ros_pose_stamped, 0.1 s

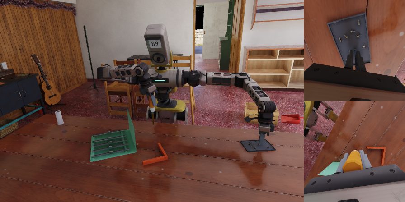R 374 15 1003, -18 18 -97, 70 72 0, 33. L 338 606 785, 1 0 -100, -98 19 -1, 8. Base. Camera 1347 304 1417, -89 -27 -37, -26 96 -6
right_pose: {position: {x: 0.3741, y: 0.0155, z: 1.0033}, orientation: {x: -0.373, y: -0.919, z: -0.051, w: 0.119}}
right_gripper: {position: 0.0325}
left_pose: {position: {x: 0.3375, y: 0.6060, z: 0.7853}, orientation: {x: -0.637, y: 0.771, z: -0.003, w: 0.001}}
left_gripper: {position: 0.0079}
base: {forward: 0.0000, left: 0.0000, turn_left: 0.000}

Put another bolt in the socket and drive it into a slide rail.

right_pose: {position: {x: 0.3739, y: 0.0154, z: 1.0045}, orientation: {x: -0.373, y: -0.919, z: -0.051, w: 0.119}}
right_gripper: {position: 0.0226}
left_pose: {position: {x: 0.3375, y: 0.6060, z: 0.7823}, orientation: {x: -0.637, y: 0.771, z: -0.003, w: 0.001}}
left_gripper: {position: 0.0089}
